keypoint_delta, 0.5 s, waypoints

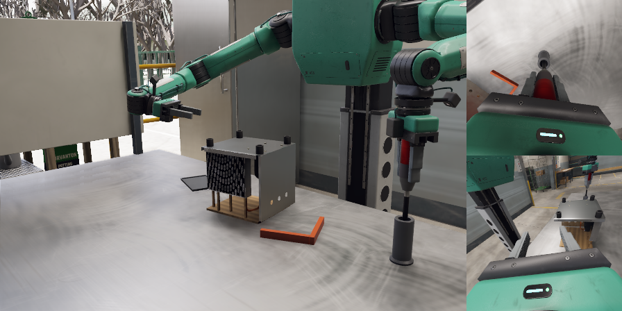R -136 188 1368, 94 17 -31, -31 0 -95, 64. L 347 244 813, 1 100 0, 10 0 -99, 34. Camera 438, -1 24 97, 100 3 0

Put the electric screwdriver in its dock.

R500501501501498498500498498 L502560500497500511499500491
